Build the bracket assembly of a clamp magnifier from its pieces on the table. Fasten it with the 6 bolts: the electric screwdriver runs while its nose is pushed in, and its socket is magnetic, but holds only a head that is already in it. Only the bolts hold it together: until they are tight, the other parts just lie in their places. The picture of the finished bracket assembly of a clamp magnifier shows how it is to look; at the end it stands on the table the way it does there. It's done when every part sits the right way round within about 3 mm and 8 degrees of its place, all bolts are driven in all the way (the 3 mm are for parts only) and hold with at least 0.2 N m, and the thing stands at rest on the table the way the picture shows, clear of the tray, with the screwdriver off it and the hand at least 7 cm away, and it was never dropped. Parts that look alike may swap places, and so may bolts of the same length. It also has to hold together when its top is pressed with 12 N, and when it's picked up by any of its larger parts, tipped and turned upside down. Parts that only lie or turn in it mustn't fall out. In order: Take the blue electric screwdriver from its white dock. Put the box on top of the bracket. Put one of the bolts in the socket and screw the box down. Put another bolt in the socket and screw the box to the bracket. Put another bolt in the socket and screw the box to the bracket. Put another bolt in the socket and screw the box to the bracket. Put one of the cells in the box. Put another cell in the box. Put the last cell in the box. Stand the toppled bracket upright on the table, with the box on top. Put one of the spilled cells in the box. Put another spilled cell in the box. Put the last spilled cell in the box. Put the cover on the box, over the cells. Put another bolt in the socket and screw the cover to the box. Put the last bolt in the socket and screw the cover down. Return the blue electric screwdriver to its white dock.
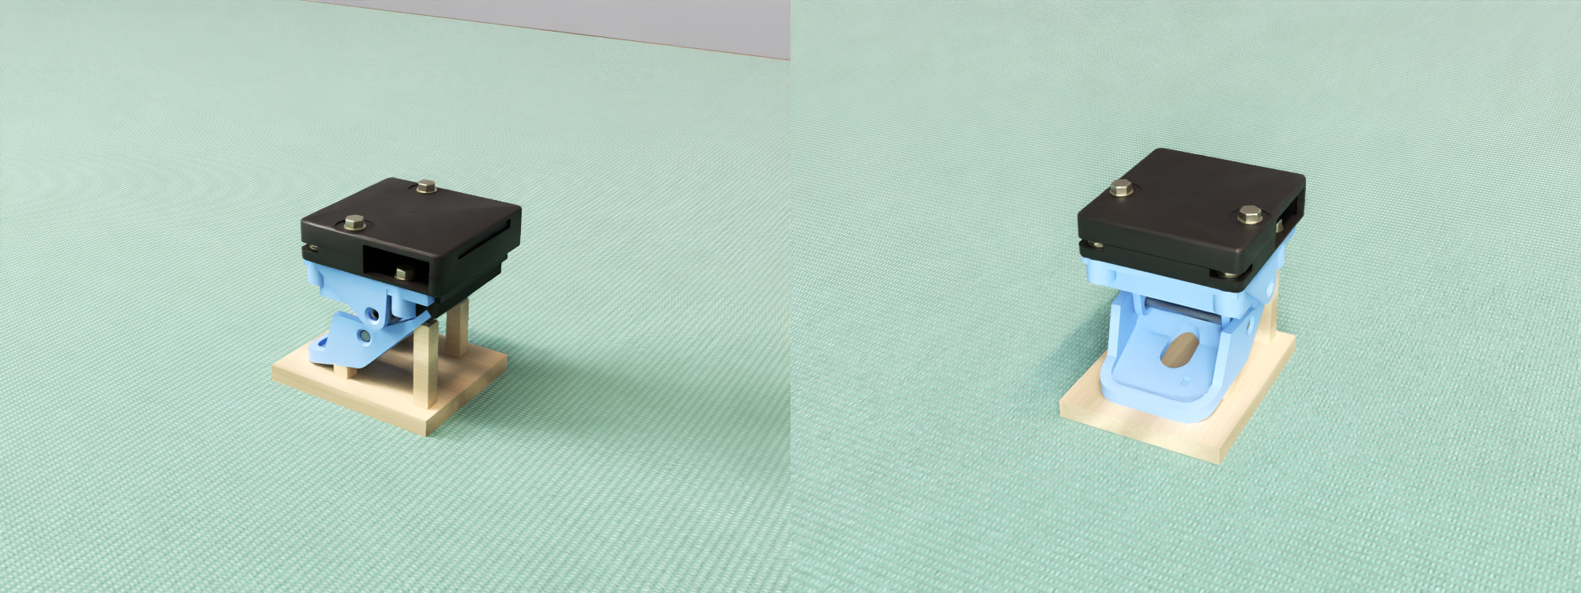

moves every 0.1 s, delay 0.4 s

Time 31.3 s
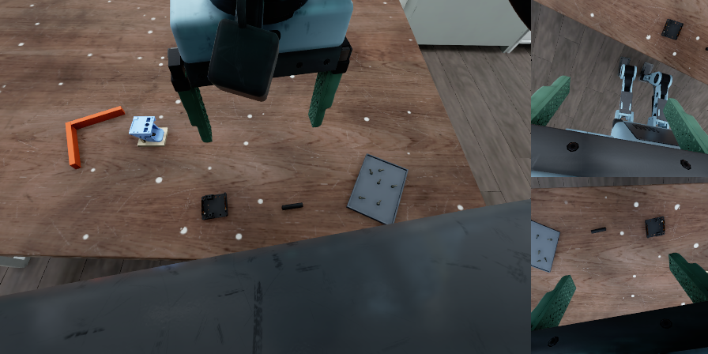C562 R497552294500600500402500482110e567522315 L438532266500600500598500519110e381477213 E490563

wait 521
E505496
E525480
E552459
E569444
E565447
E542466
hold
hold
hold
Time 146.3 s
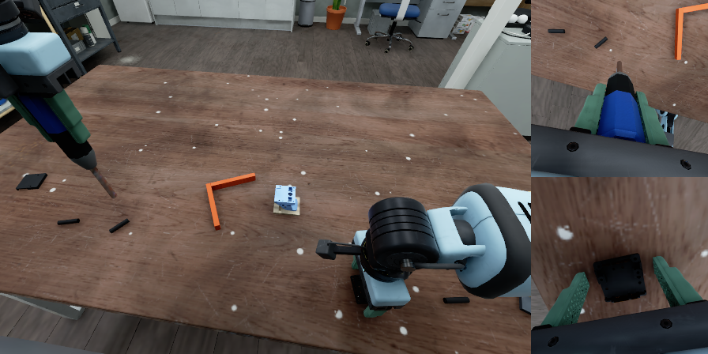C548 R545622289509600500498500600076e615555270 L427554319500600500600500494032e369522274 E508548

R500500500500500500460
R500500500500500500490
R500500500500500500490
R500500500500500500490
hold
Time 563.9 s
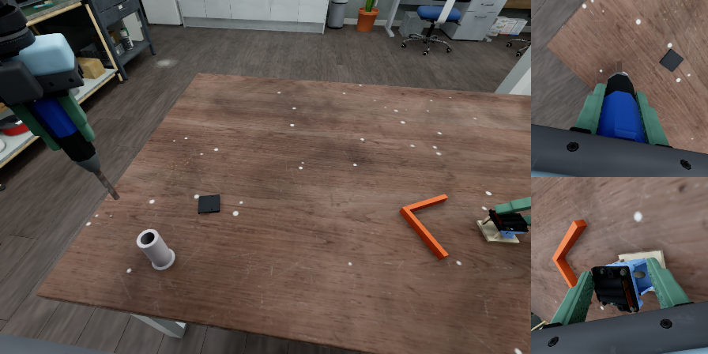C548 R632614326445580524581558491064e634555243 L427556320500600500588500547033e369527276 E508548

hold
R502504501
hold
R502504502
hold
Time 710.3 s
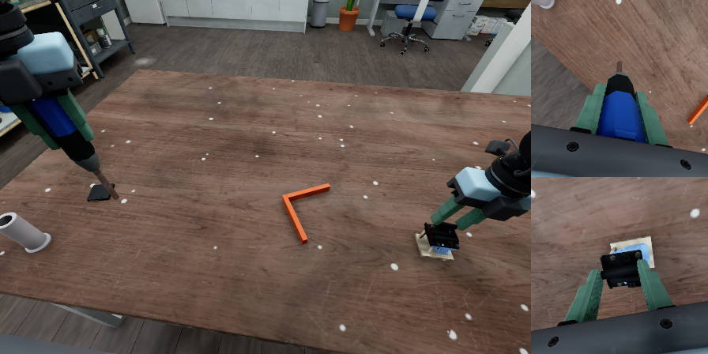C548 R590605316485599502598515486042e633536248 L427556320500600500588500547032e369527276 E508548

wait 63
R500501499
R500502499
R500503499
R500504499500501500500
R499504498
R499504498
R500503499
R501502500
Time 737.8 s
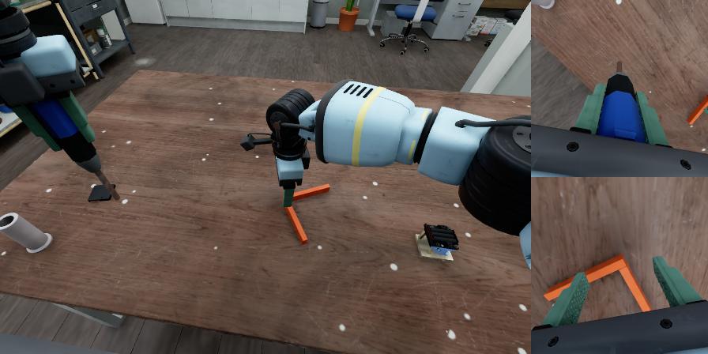C548 R508615344500600500489500599076e563545293 L427557320500600500588500547032e369528276 E508548

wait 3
R500500500
hold
hold
B500501500
B500504500
B499507500
B499511500
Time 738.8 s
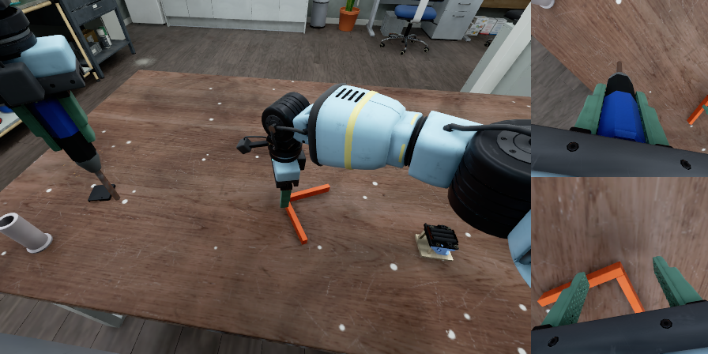C548 R508616344500600501488499599076e563545293 L427557320500600500588500547032e369528276 E508548

B499513500
B498516500
B498518500
B498521500
B498524500
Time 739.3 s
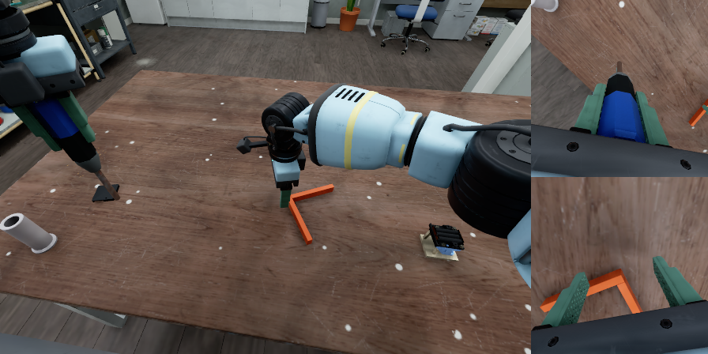C548 R508616344500600501488499599076e563545293 L427557320500600500588500547032e369528276 E508548

B497526500
B497528500
B497530500
R500500500 B497532500
B496533500
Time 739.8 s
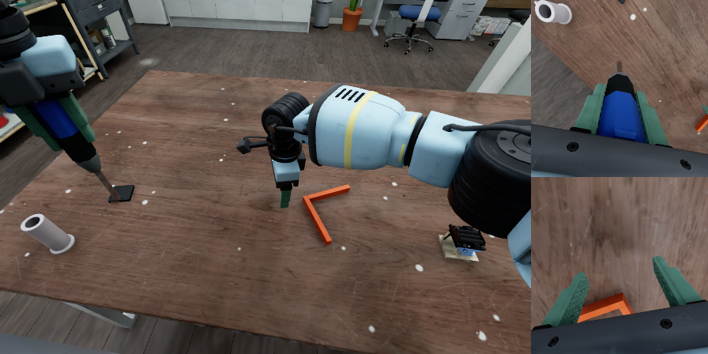C548 R508616344500600501488500599076e563545293 L427557320500600500588500547032e369528276 E508548

B496535500
B496536499
B497537499
B496538500
B496539500
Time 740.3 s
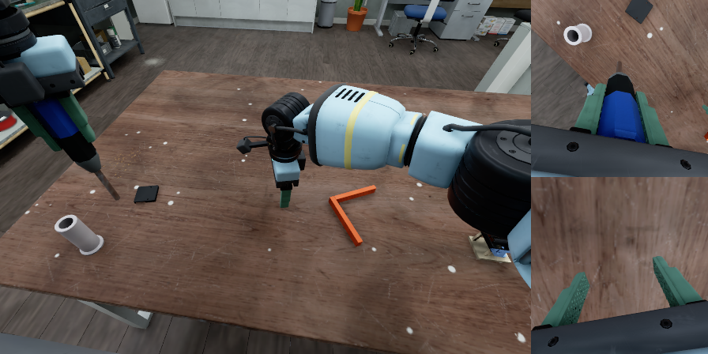C548 R508616344500600501488499599076e563545293 L427557320500600500588500547032e369528276 E508548

B496539500
B496539500
B496540500
B496540500
B496538500
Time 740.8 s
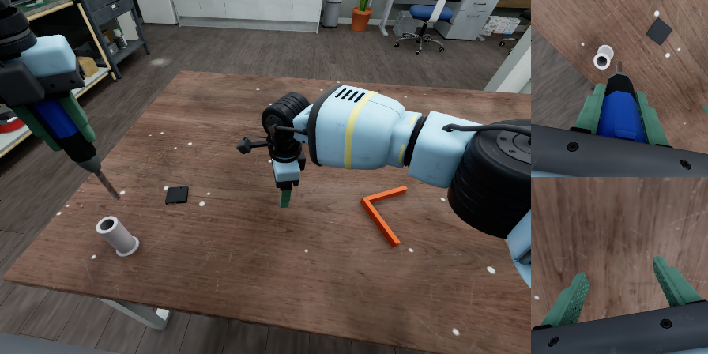C548 R508616344500600501488499599076e563545293 L427557320500600500588500547032e369528276 E508548

B496537500
B496537500
B496536500
B497535500
B497533500
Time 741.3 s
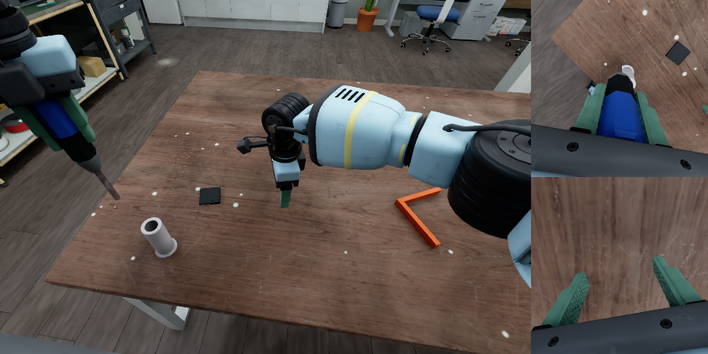C548 R508616344500600501488500599076e563545293 L427557320500600500588500547032e369528276 E508548

B497531500
B497529500
B497527500
B497525499
B498523499
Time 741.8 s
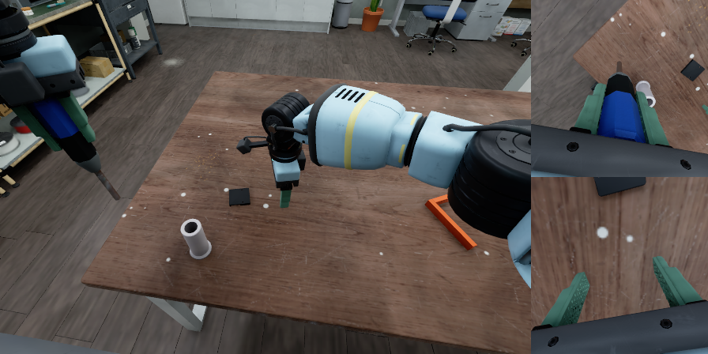C548 R508616344500600501488500599076e563545293 L427557320500600500588500547032e369528276 E508548

B498520500
B498518501
B499515500
B499512500
B499509500
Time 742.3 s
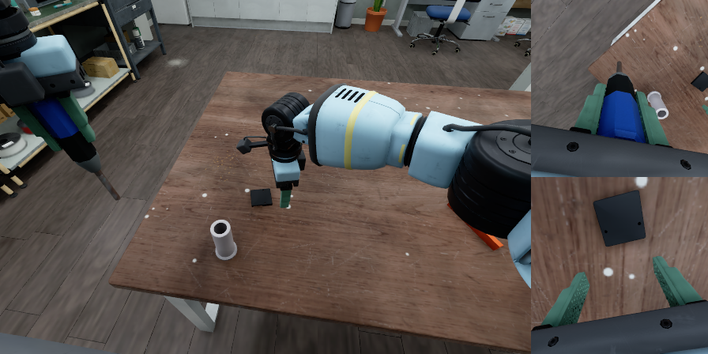C548 R508616344500600501488500599076e563545293 L427557320500600500588500547032e369528276 E508548

B499506500
hold
hold
hold
hold
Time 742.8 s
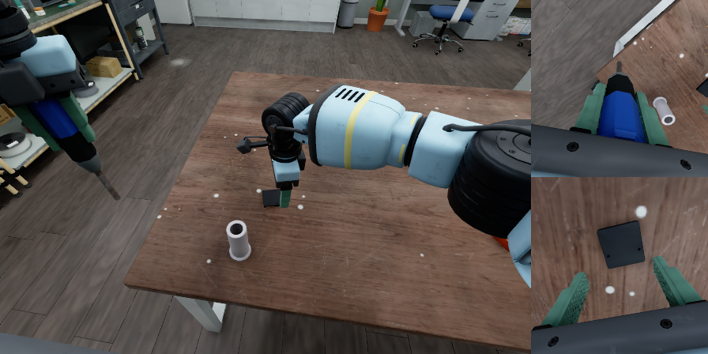C548 R508616344500600501488500599076e563545293 L427557320500600500588500547032e369528276 E508548

hold
hold
hold
hold
hold
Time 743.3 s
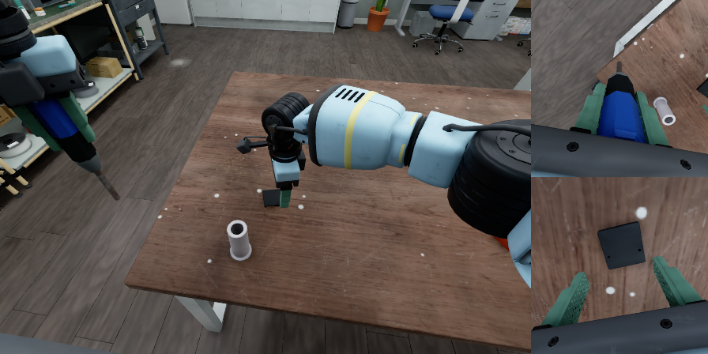C548 R508616344500600501488499599076e563545293 L427557320500600500588500547032e369528276 E508548

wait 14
R500502500
R499504501
R497509503
R496515504
R497517503
R498513503
R499509502
R500506500
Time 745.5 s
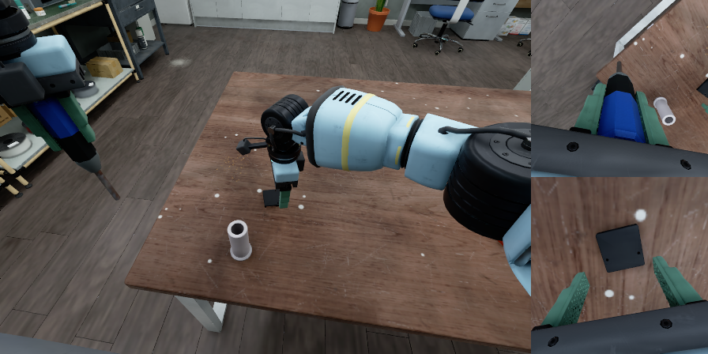C548 R507619345500600500487500599076e560548293 L427557320500600500588500547032e369528276 E508548

R500503500
hold
hold
R500500499500500500460
R500500499500500500460
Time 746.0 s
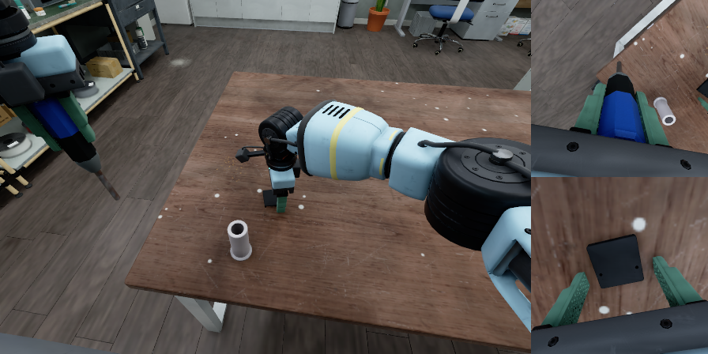C548 R506625346500600501487500599076e558551292 L427557320500600500588500547032e369528276 E508548

R500500500500500500460
R500500500500500500460
R500500500500500500490
R500500500500500500490
R500500500500500500490
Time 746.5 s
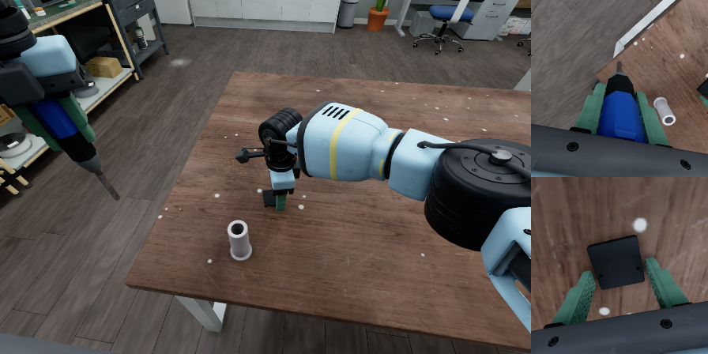C548 R506625346500600501488499599052e558551292 L427557320500600500588500547032e369528276 E508548

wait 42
R500499500
R500496500
R501491499
R504483495500502501500
R507474490500504502500
R513472479499507503500
R519474468499511505500
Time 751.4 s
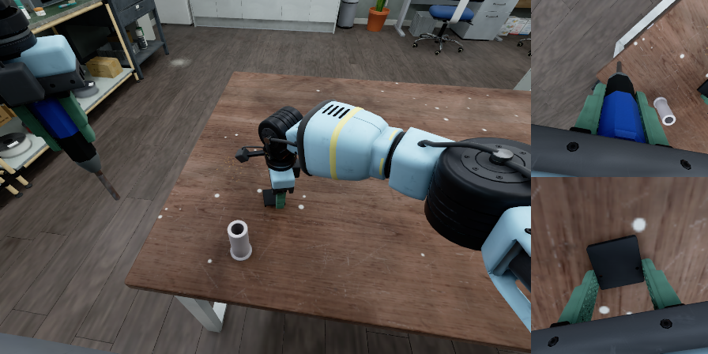C548 R506623346501600501488499599052e559550292 L427557320500600500588500547032e369528276 E508548

R523475463500513505500
R522475463500513505500
R517480470499511504500
R511487480499507503500
R506493490499504501500
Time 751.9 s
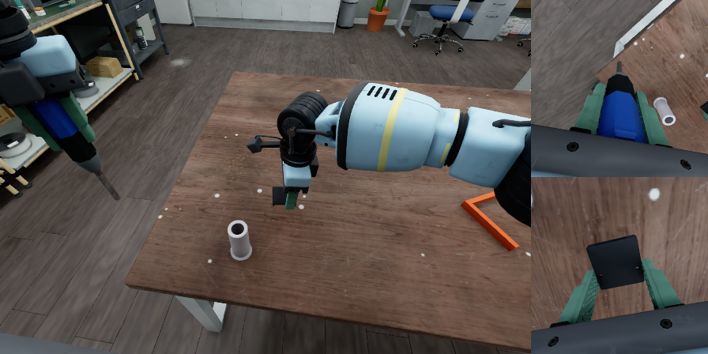C548 R514609333494600502504498600052e580540290 L427557320500600500588500547032e369528276 E508548

R502497497500501500500
hold
hold
hold
hold
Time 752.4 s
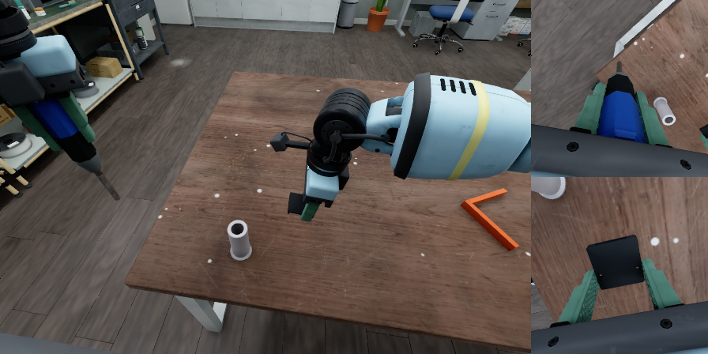C548 R520603324490599502515499599052e592536286 L427557320500600500588500547032e369528276 E508548

B500498500
B500496500
B500494500
B501492500
B501490500
B501488500
B501486500
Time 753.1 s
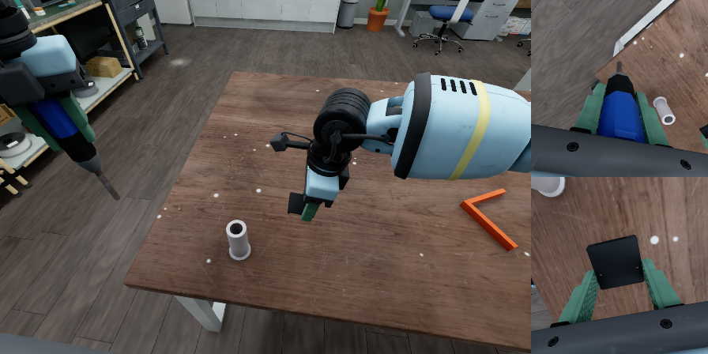C548 R520603324490599502515499599052e592536286 L427557320500600500588500547032e369528276 E508548

B501484500
B501483500
B501482500
B501480500
B501478500
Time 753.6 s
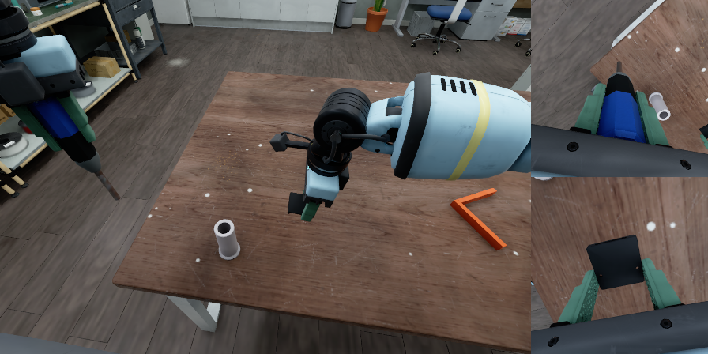C548 R520603324490599502515499599052e592536286 L427557320500600500588500547032e369528276 E508548

B501476500
B501474500
B502473500
B502472500
B502471499
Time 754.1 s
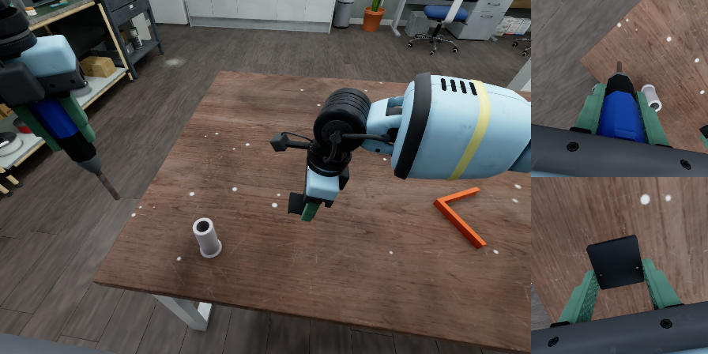C548 R520603324490599502515499599052e592536286 L427557320500600500588500547032e369528276 E508548

B502469499
B502468500
B502467500
B502465500
B502464500
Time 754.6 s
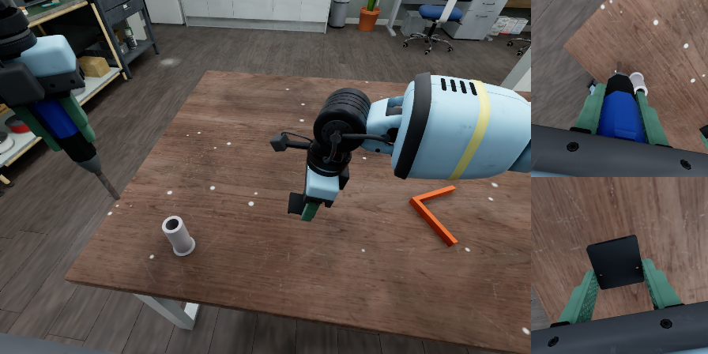C548 R520603324490599502515499599052e592536286 L427557320500600500588500547032e369528276 E508548

B502464500
B502464500
B502463500
B502461500
B502460500
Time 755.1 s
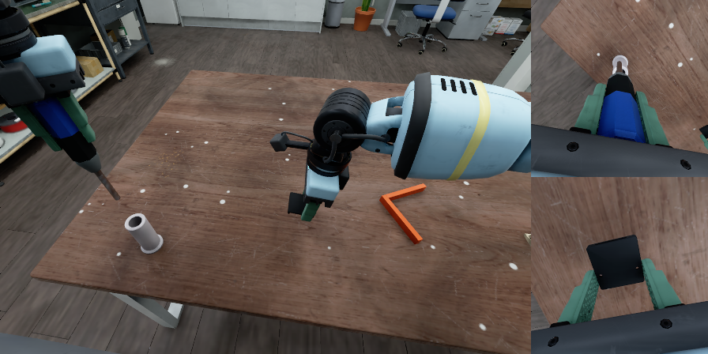C548 R519603324490599502515499599052e592536286 L427557320500600500588500547032e369528276 E508548

B502460500
B502461500
B503461500
B503460499
B502459499
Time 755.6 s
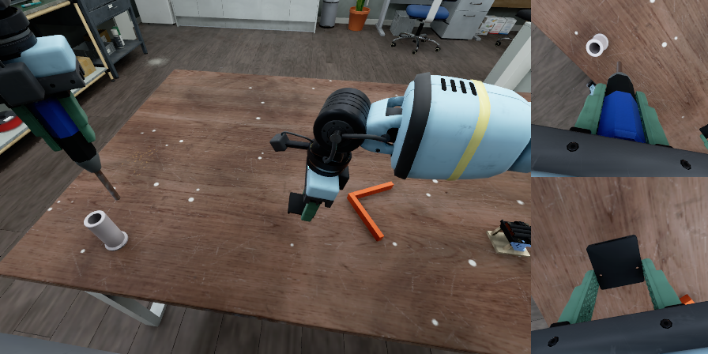C548 R519603324490599502515499599052e592536286 L427557320500600500588500547032e369528276 E508548

B502459500
B502460500
B502460500
B502460500
B503460500
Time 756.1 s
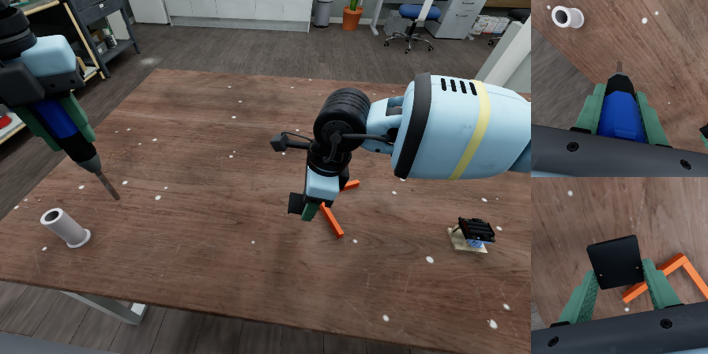C548 R519603324490599502515499599052e592536286 L427557320500600500588500547032e369528276 E508548

B503460500
B502461500
B502462500
B502463500
B502464500
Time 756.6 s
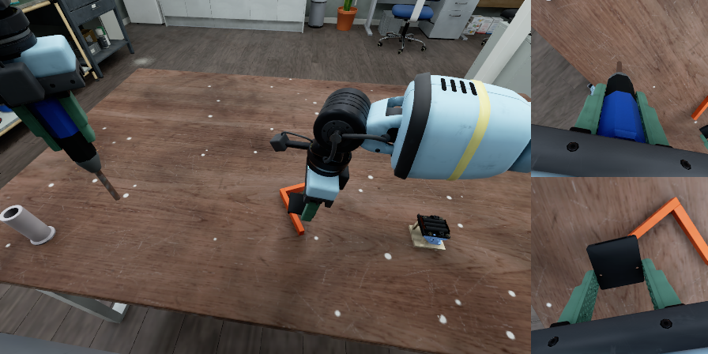C548 R519603324490599502515499599052e592536286 L427557320500600500588500547032e369528276 E508548

B502464499
B502465499
B502466500
B502468500
B502469500
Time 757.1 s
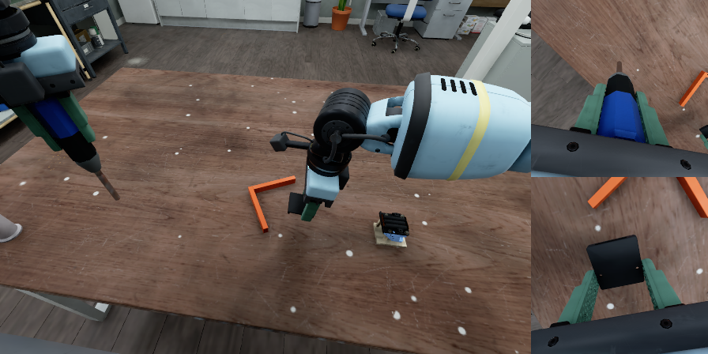C548 R520603324490599502515499599052e592536286 L427557320500600500588500547032e369528276 E508548

B502470500
B502471500
B502472500
B501474500
B501476500
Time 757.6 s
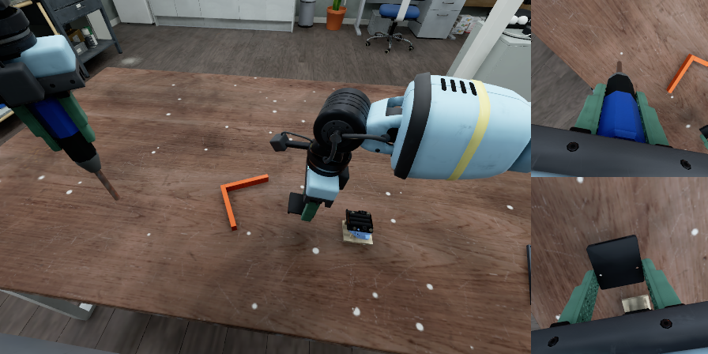C548 R520603324490599502515499599052e592536286 L427557320500600500588500547032e369528276 E508548

B501477500
B501479500
B501480500
B501482500
B501484500
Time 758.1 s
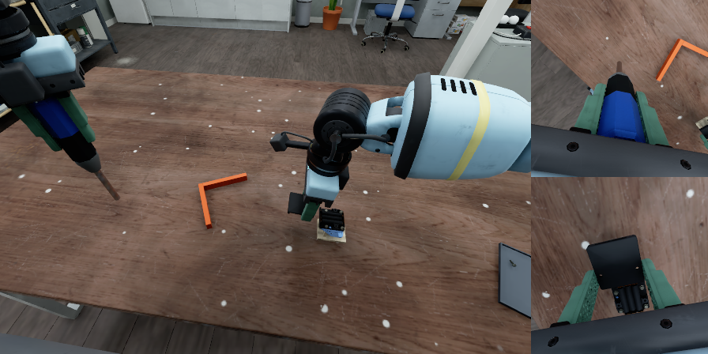C548 R520603324490599502515499599052e592536286 L427557320500600500588500547032e369528276 E508548

B501486500
B501487500
B501489500
B501491500
B500493500
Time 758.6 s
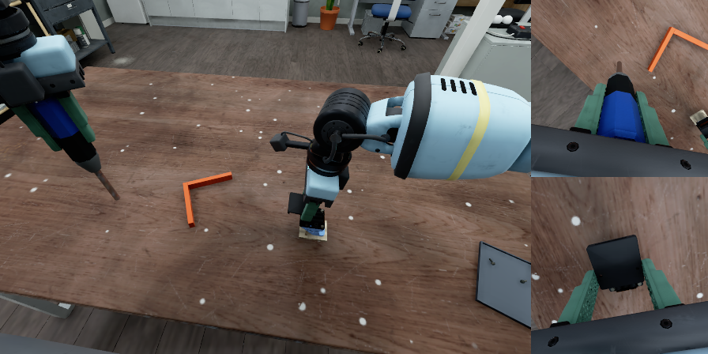C548 R519603324490599502515499599052e592536286 L427557320500600500588500547032e369528276 E508548

B500495500
hold
hold
hold
hold
